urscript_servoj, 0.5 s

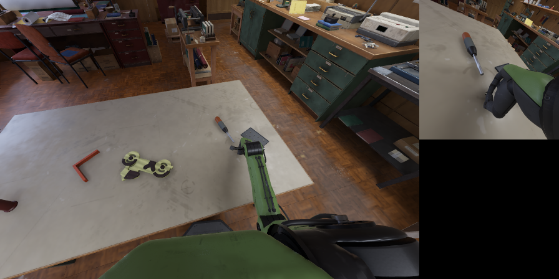R joints 6 8 98 -66 26, 529 -212 768, 5 13 -99, 93 -36 0, 0, tips 19 40 106, 19 53 107, 7 45 64, -10 42 57. Torso joints 712. Base. Head -5 54. Camera 123 -6 1458, 59 -5 -81, -9 -100 0
servoj([0.0999, 0.1328, 1.7019, -1.1560, 0.4514])
rq_move(255)
set_thumb([0.019, 0.040, 0.106])
set_index([0.019, 0.053, 0.107])
set_middle([0.007, 0.045, 0.064])
set_ring([-0.010, 0.042, 0.057])
set_torso([0.712])
set_base([0.000, 0.000, 0.0000])
set_head([-0.0861, 0.9407])

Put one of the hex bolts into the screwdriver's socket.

servoj([0.0944, 0.1305, 1.6772, -1.1257, 0.4416])
set_thumb([0.019, 0.035, 0.106])
set_index([0.019, 0.057, 0.108])
set_base([0.000, 0.000, 0.0002])
